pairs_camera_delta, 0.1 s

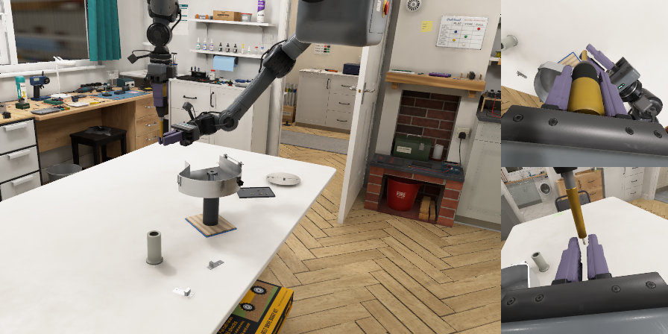R -292 -90 1386, -63 33 -70, -77 -25 58, 13. L -291 -213 1334, -5 94 33, 17 -32 93, 36. Base. Camera 652, 6 -94 -33

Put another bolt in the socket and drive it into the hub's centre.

R: position x=+0 y=+0 z=+0 rotation rx=-0.1 ry=+0.0 rz=+0.1 | L: position x=+0 y=-1 z=+0 rotation rx=+0.1 ry=+0.0 rz=+0.0 grip=-9 | base forward=+0 left=+0 turn_left=+0.0
